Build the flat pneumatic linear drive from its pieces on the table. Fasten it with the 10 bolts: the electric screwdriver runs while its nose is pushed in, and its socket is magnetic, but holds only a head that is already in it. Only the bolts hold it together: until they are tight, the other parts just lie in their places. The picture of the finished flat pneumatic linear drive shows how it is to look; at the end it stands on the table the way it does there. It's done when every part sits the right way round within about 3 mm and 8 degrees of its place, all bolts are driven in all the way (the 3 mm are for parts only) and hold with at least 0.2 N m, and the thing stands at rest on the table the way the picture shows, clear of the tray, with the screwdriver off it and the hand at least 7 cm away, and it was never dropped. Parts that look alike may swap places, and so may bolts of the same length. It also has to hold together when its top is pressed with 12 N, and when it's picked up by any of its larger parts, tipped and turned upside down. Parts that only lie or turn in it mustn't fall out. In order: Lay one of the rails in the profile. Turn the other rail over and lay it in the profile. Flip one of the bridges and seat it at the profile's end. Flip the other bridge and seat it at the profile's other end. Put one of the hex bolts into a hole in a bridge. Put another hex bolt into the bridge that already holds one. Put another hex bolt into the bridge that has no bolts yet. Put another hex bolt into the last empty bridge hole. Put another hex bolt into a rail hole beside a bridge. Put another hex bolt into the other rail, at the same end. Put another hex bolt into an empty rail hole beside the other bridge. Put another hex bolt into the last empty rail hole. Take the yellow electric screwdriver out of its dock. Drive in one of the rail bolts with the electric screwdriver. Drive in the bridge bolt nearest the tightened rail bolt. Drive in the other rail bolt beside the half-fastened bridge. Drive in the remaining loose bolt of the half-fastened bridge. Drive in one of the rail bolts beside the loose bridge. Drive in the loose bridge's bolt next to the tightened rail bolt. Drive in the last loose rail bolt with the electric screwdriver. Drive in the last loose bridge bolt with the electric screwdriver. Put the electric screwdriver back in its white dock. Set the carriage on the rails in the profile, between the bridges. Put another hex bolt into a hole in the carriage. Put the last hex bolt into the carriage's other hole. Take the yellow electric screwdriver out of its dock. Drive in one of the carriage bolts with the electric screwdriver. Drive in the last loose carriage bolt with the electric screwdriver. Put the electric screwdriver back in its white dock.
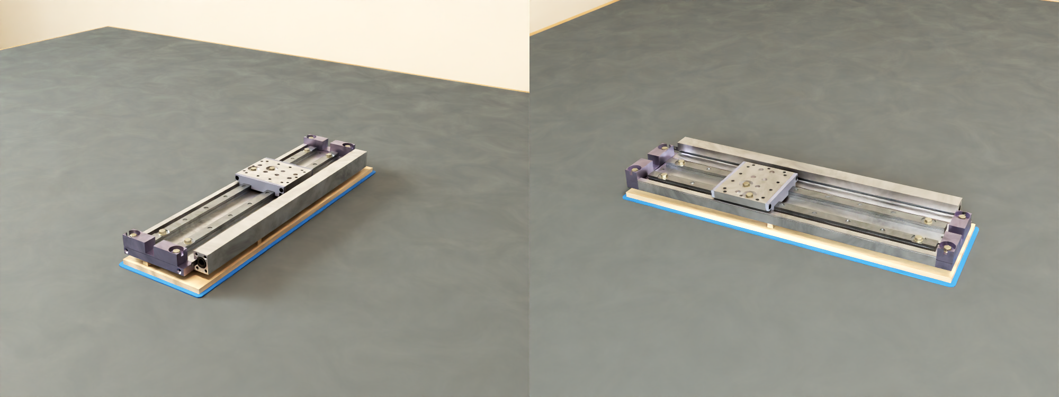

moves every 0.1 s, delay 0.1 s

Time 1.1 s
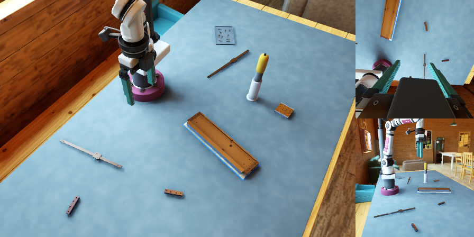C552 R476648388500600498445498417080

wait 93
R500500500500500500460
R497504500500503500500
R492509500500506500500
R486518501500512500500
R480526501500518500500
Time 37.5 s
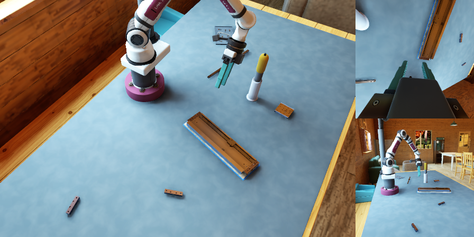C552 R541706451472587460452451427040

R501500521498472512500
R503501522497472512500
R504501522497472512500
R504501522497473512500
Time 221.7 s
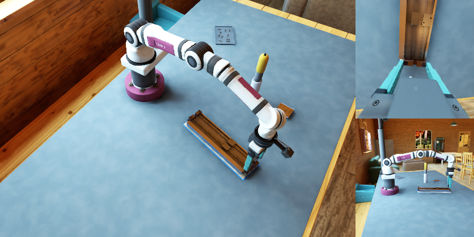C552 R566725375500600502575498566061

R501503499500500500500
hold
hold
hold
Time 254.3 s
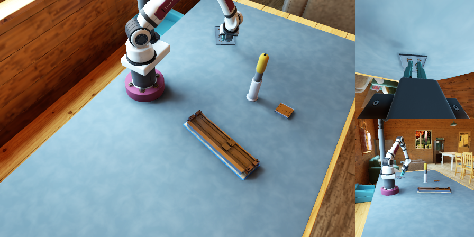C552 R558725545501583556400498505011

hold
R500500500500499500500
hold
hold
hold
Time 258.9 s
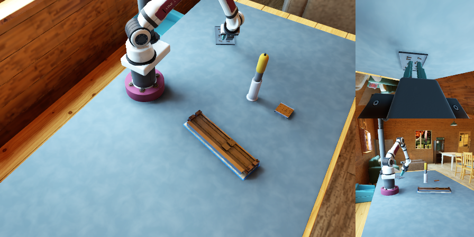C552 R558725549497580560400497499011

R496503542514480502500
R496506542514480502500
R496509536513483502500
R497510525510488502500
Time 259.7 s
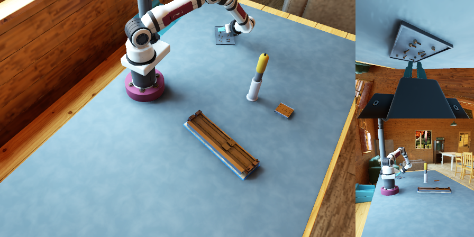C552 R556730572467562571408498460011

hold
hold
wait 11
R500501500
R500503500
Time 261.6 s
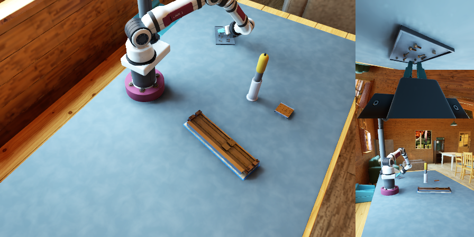C552 R556732572468562572408498460011

R500504500
R500503500
R500502500500500499489
hold
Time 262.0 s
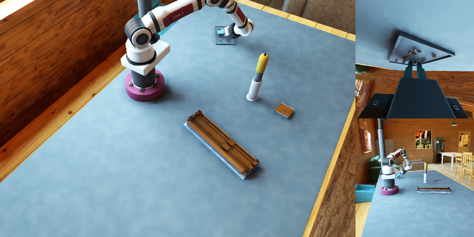C552 R556733572468562572408498460011

hold
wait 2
R500499500
R500496500
R500492498
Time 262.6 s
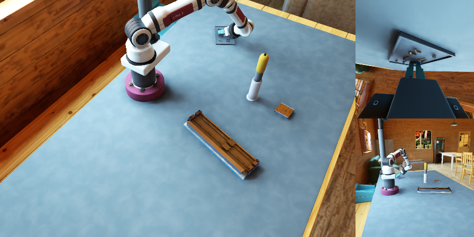C552 R556733572468562572408499460006

R500490495
R500491491
R500493488
R500496491
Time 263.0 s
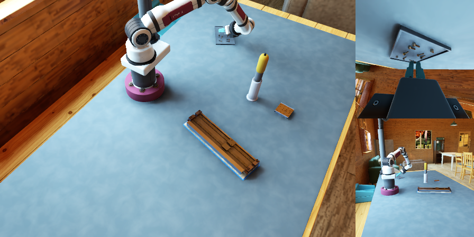C552 R556730570469562572408499461006

R500499496
hold
hold
hold
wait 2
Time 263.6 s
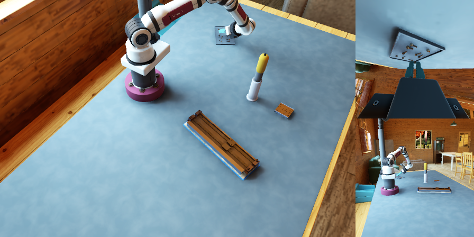C552 R556729568468562572408499460006

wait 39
R499500499
R498499495499498499500
R496497488499496496500
R493495477498493493500
R490494466497489490500
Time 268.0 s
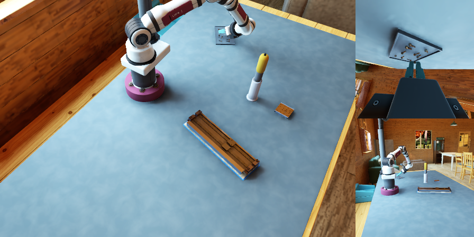C552 R555728566468563571409501458006

R486493456496486487500
R483492449496484485500
R482492447496482484500
R482494446495482483500
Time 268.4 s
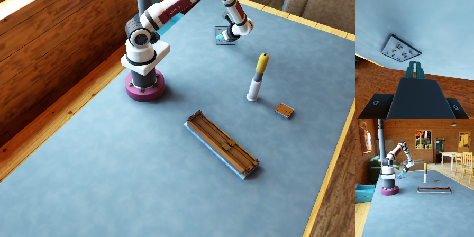C552 R550725548470572563419516444006

R481494445495482483500
R481494444495482483500
R482494444494482484500
R482495444494482484500
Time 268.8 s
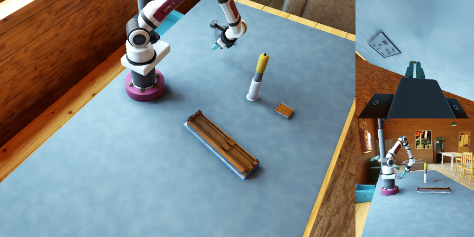C552 R542722525476582552441531425006

R482496444494482483500
R482497445495482483500
R482497445495482483500
R482498445494483483500
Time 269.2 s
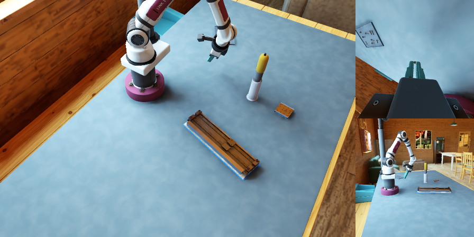C552 R534720500489590542474538411006

R482498444494483483500
R482499444494483484500
R482499445494483484500
R482500445494482483500
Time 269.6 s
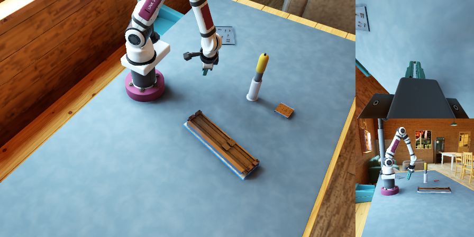C552 R527719479502593536502536407006

R483501446494482483500
R484502447494483484500
R485502446494483484500
R484502445494483483500
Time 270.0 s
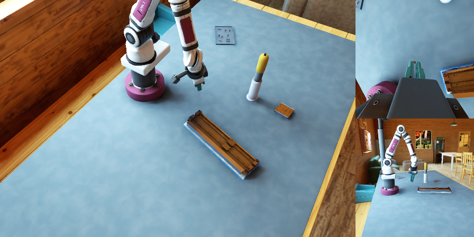C552 R520719457518593533533526409006

R484504448494484484500
R485507453495486486500
R488509462496488488500
R491510472496491491500
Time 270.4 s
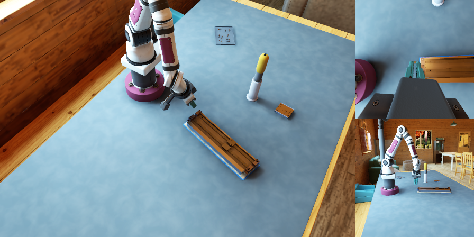C552 R513721433533588534559508420006

R495510483497495495500
R498508492
R499504497
hold
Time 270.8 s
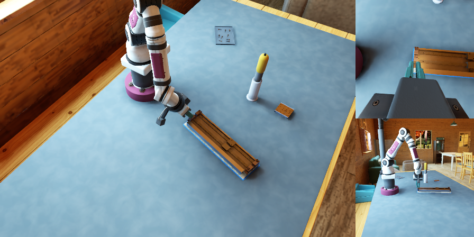C552 R512724427537587534564502424006

hold
hold
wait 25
R501503500
R501506499
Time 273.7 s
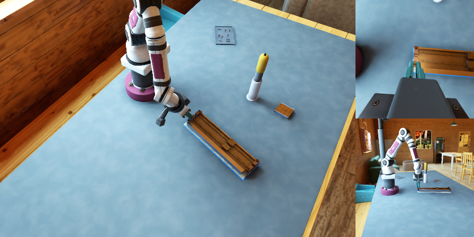C552 R512725427537587533564502423006

R501506499
R500504500
R500503500
R500504500
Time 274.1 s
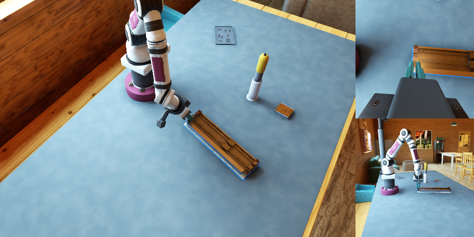C552 R512727427537587533564502423006

hold
hold
hold
hold
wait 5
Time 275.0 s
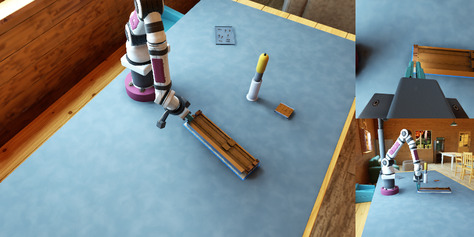C552 R512728427537587533564502423006

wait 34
R500500500500500500514
R500500500500500500504
hold
hold
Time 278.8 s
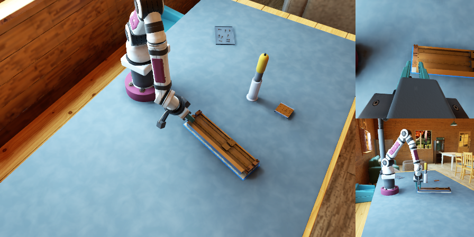C552 R512728427537587533564502423013

hold
hold
R500499500
R500496501
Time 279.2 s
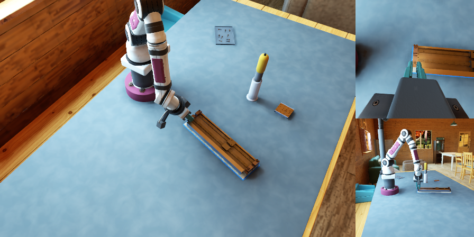C552 R512728427537587533564502423010

R502492503501500501500
R507488508502500503500
R513486515502500505504
R520487525503501509500
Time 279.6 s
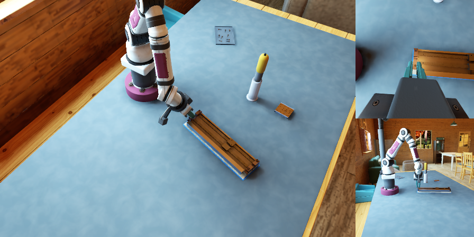C552 R515723430533588534564506423011

R525489532504502511500
R528493538503502512497
R528496542502502513500
R527497544501503513500
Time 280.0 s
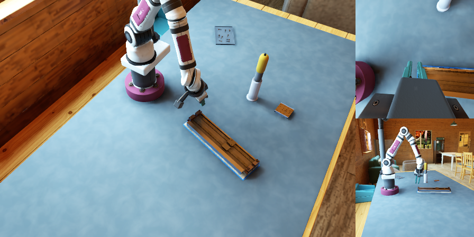C552 R526720446517592536560520422011

R526498544500504512500
R525498545499504510500
R524499546497504509500
R525499547496504509500
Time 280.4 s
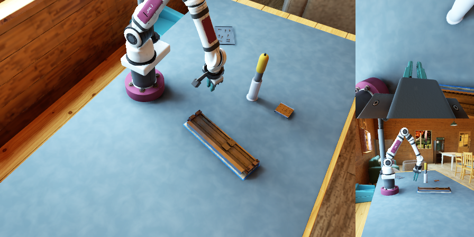C552 R535719462505594533552526419011

R524500548496504508500
R522500547495505506500
R520500547495505505500
R519501550494505504500
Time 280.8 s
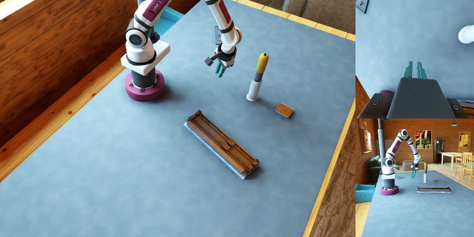C552 R544719482495597524544524414011

R517502551494506503500
R515503551494506502500
R514503550494506501500
R513502551494506500500
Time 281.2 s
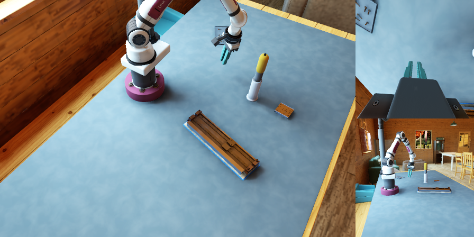C552 R551720503492599514536516408011

R511503552495506499500
R509504554495507498500
R508505553496507497500
R505505552496507496500
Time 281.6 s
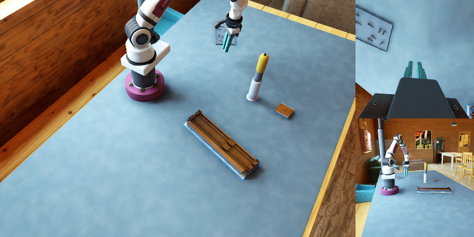C552 R555722525494600505528506404011

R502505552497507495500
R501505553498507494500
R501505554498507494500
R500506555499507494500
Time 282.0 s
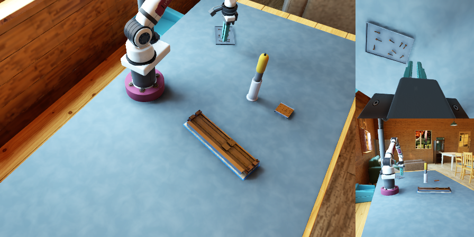C552 R555723546501600499518499402011

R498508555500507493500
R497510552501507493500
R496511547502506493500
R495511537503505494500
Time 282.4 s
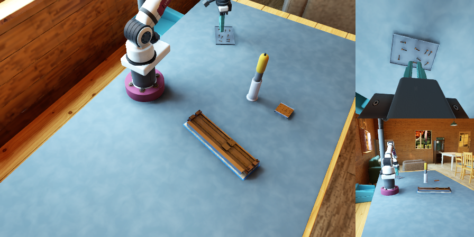C552 R554727568510599497508496400011

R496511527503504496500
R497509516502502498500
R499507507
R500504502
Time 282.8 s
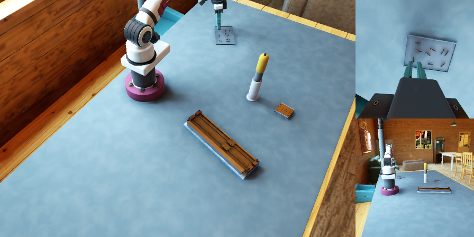C552 R552731578515599498503498400011

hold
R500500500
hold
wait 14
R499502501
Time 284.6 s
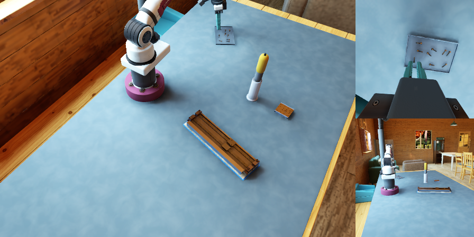C552 R553731578515599499503498400011

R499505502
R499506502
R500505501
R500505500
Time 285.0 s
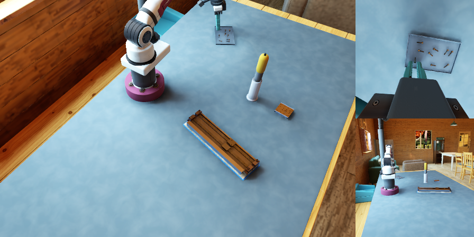C552 R552733579515599499503498400011

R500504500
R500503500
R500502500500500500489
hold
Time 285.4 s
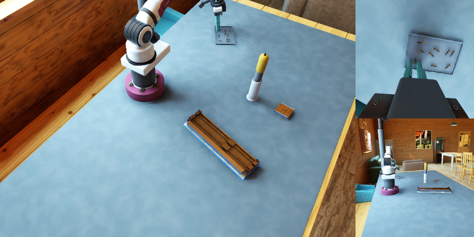C552 R552735579515599499503498400011

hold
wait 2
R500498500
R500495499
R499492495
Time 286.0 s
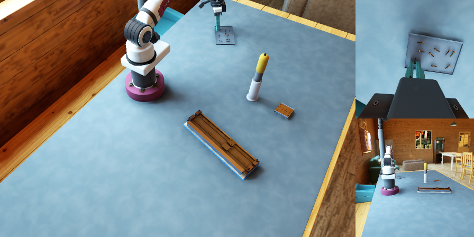C552 R552734579515599499503498400006

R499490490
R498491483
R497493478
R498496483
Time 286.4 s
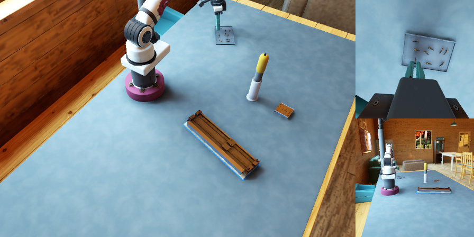C552 R552731575515599499503499400006

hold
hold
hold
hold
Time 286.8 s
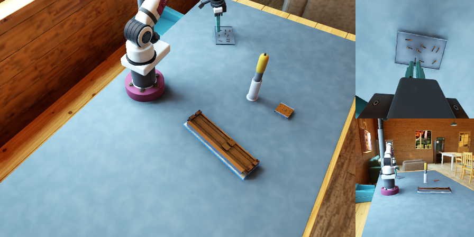C552 R551730570515599499503498400006

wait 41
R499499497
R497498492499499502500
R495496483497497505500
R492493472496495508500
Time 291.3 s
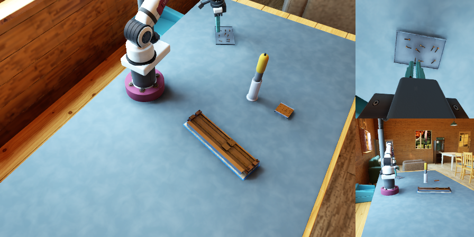C552 R551730569514599498504498400006

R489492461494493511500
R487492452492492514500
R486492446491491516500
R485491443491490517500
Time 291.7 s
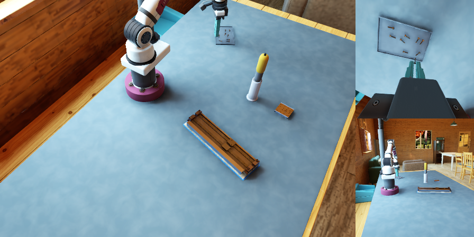C552 R547727554500600492514492401006

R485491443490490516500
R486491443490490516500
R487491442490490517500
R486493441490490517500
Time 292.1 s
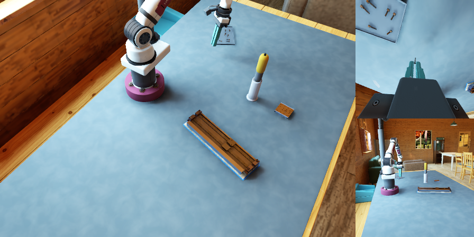C552 R541723530480596479530486406006

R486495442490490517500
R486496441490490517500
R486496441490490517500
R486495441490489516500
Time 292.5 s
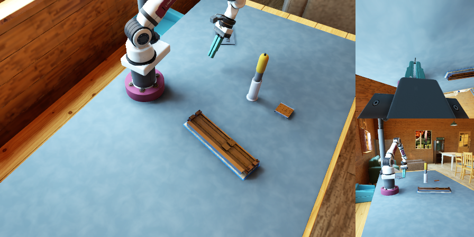C552 R536720506462586464547484413006

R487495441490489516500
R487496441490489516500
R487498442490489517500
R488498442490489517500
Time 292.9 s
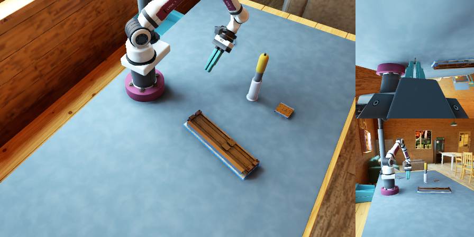C552 R530719482451570449562487423006

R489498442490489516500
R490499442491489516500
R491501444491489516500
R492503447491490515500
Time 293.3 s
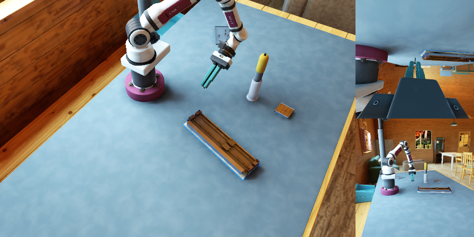C552 R525718455445548432576496435006

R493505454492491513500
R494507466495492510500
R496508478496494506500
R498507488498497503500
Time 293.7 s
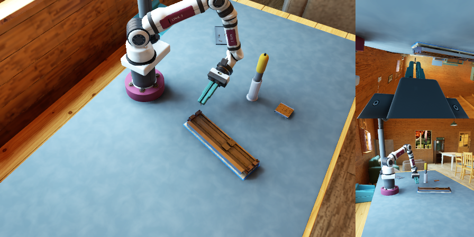C552 R522720439445533423582503443006

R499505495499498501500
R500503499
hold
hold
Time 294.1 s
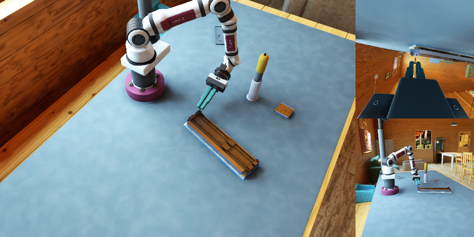C552 R522722435447530420584504446006

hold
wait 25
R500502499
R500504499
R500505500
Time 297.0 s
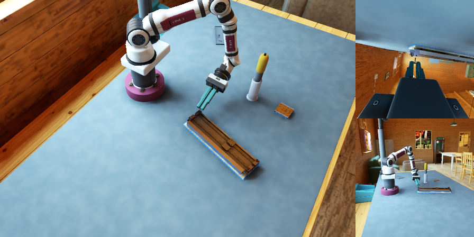C552 R522723435447530420584504446006

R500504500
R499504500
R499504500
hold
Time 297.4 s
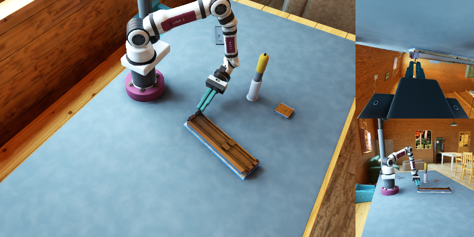C552 R521725435447530420584504446006

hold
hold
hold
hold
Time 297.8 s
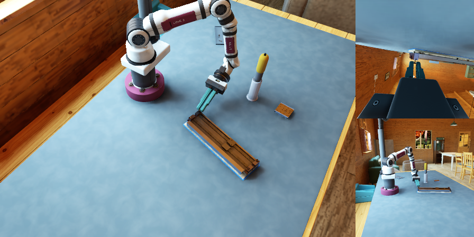C552 R521725435447530420584504446006

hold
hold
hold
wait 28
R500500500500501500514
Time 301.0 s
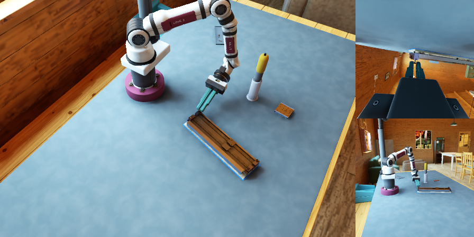C552 R521725435447530420584504446006

R500500500500501500504
hold
R501497501
R501493502
